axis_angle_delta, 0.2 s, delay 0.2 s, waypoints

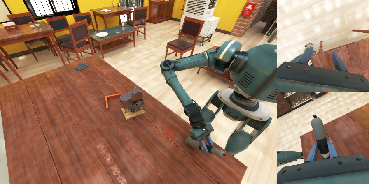R 420 -11 132, 12 74 -66, 97 -22 -7, 30. L 472 342 277, 0 0 -100, 84 -54 0, 64. Base. Camera 850 -64 766, -48 -53 -70, -74 67 1

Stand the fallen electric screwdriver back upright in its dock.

right position: -0.9 -2.9 1.3; rotation: 0.98 -0.17 0.14 11.1; gripper: 0.1
left position: -0.1 0.0 0.0; rotation: 0.86 -0.51 0.02 0.1
base: 0.0 -0.1 0.0
